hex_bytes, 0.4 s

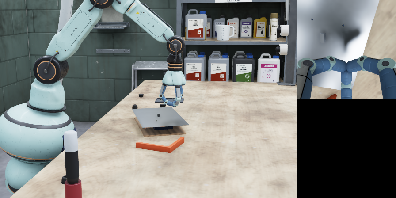R 97 396 1689, -5 100 0, 98 5 -18, 0, tips 0 -8 133, 7 4 131, -7 4 132. Base. Camera 1244, 0 21 98, 100 1 0

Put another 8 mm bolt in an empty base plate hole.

59981F88E7878097FDFFF800800800800800800800800800800800800
